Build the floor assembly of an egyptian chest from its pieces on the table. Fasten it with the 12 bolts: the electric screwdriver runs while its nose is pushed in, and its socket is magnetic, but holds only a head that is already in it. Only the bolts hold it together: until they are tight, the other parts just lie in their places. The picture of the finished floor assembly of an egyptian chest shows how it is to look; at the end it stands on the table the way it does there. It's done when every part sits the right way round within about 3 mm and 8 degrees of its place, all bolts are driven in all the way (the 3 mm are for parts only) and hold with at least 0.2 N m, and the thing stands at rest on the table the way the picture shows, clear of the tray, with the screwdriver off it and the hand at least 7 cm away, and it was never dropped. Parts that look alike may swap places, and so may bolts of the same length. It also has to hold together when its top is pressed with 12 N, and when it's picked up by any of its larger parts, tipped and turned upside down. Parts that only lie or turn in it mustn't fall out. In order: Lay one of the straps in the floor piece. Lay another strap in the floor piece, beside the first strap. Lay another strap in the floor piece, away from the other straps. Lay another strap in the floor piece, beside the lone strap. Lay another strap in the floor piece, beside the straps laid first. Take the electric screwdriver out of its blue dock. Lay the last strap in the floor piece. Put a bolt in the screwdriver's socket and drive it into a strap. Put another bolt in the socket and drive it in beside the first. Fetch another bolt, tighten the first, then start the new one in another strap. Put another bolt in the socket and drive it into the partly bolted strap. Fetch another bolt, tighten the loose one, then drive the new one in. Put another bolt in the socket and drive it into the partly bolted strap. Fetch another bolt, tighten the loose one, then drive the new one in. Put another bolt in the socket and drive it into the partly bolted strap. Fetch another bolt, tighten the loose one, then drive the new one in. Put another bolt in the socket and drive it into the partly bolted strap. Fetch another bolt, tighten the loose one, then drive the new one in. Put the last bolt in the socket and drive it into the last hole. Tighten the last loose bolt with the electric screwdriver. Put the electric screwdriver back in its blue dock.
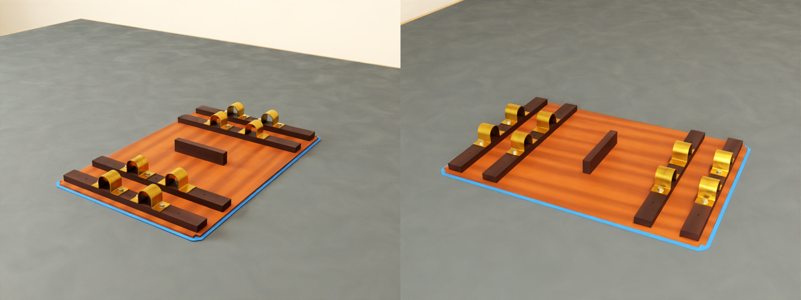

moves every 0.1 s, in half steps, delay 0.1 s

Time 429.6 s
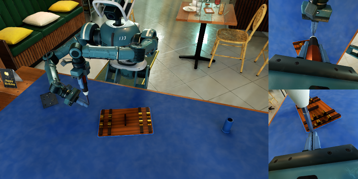C540 R419709463584550477476496403002e347675545 L422671463500600499536501593030e495628475

L500500500500504500500
R500496500 L500500500500510498500
L500502500500516498500e500496500
L500502500500518500500
L502502500500514500500
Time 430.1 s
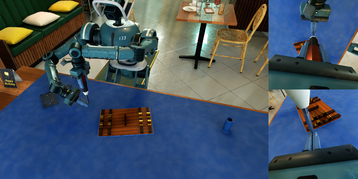C540 R419708463583550477476496403002e347675545 L422670463500600499542501591030e495627475

hold
hold
hold
hold
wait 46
R500498500498500498514
